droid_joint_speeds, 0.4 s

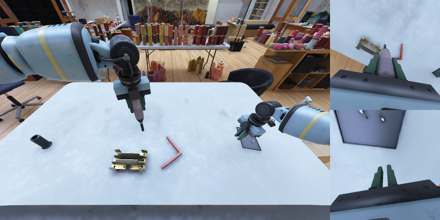R joints 92 61 -88 81 94 -72 -83, 502 -413 61, -5 19 -98, -98 -17 2, 13. L joints 131 28 -102 98 -73 86 -94, 487 109 296, 0 0 -100, 32 -95 0, 36. Torso joints 447. Base. Head 0 45. Camera 172 0 603, 71 0 -71, 0 -100 0

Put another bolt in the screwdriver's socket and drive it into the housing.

[-0.03, -0.06, 0.03, -0.51, -0.24, 0.01, -1.40, 0.89, 0.00, 0.00, 0.00, 0.00, 0.00, 0.00, 0.00, 1.00, 0.000, 0.000, 0.000, 0.000, 0.00, 0.00]
